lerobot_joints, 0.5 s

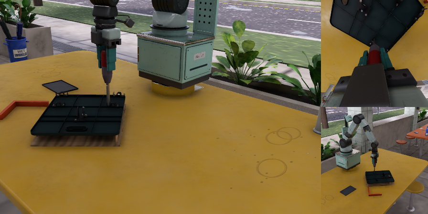R joints -5 29 7 123 -8 28 19, 392 41 191, 1 0 -100, -3 -100 0, 35. Camera 1030 854 479, -69 -61 -39, -67 74 2
{"j1.pos": -4.5, "j2.pos": 29.2, "j3.pos": 6.9, "j4.pos": 122.6, "j5.pos": -7.6, "j6.pos": 28.1, "j7.pos": 18.9, "grip.pos": 38}

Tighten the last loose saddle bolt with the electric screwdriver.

{"j1.pos": -4.6, "j2.pos": 28.9, "j3.pos": 6.9, "j4.pos": 122.7, "j5.pos": -7.5, "j6.pos": 28.1, "j7.pos": 19.0, "grip.pos": 27}
